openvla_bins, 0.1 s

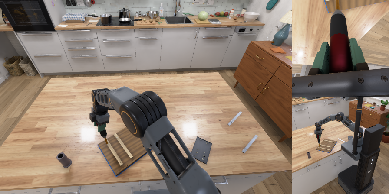R -242 152 746, -20 82 54, 62 53 -58, 35. Base. Camera 829, 0 -73 -68

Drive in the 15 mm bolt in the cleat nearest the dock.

128 128 128 128 128 128 68 128 128 128
